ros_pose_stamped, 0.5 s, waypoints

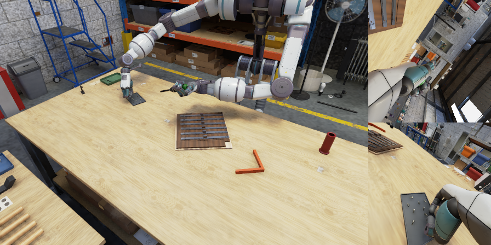R 533 -697 12, -1 7 -100, 95 32 1, 0, tips 24 43 133, 27 73 135, 9 54 93. L 632 -258 299, 43 -36 83, -89 -3 45, 0, tips 85 -117 98, 31 -58 98, 7 -52 91. Base. Camera 1591 313 844, -70 -39 -60, -47 88 -3
right_pose: {position: {x: 0.5325, y: -0.6974, z: 0.0123}, orientation: {x: -0.582, y: -0.812, z: -0.024, w: 0.025}}
right_gripper: {position: 0.0005}
right_thumb: {thumb_x: 0.0241, thumb_y: 0.0428, thumb_z: 0.1329}
right_index: {index_x: 0.0271, index_y: 0.0730, index_z: 0.1353}
right_middle: {middle_x: 0.0086, middle_y: 0.0544, middle_z: 0.0926}
left_pose: {position: {x: 0.6320, y: -0.2577, z: 0.2988}, orientation: {x: 0.294, y: 0.035, z: 0.655, w: 0.696}}
left_gripper: {position: 0.0000}
left_thumb: {thumb_x: 0.0850, thumb_y: -0.1165, thumb_z: 0.0981}
left_index: {index_x: 0.0313, index_y: -0.0581, index_z: 0.0984}
left_middle: {middle_x: 0.0073, middle_y: -0.0519, middle_z: 0.0910}
base: {forward: 0.0000, left: 0.0000, turn_left: 0.000}

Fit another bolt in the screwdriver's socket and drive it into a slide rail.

right_pose: {position: {x: 0.5318, y: -0.6915, z: 0.0021}, orientation: {x: -0.582, y: -0.812, z: -0.024, w: 0.025}}
right_gripper: {position: 0.0006}
right_thumb: {thumb_x: 0.0242, thumb_y: 0.0428, thumb_z: 0.1328}
right_index: {index_x: 0.0271, index_y: 0.0732, index_z: 0.1352}
right_middle: {middle_x: 0.0086, middle_y: 0.0544, middle_z: 0.0927}
left_pose: {position: {x: 0.6321, y: -0.2577, z: 0.2998}, orientation: {x: 0.294, y: 0.036, z: 0.654, w: 0.696}}
left_thumb: {thumb_x: 0.0831, thumb_y: -0.1174, thumb_z: 0.0983}
left_index: {index_x: 0.0314, index_y: -0.0580, index_z: 0.0952}
left_middle: {middle_x: 0.0074, middle_y: -0.0530, middle_z: 0.0872}
base: {forward: -0.0001, left: 0.0000, turn_left: 0.000}
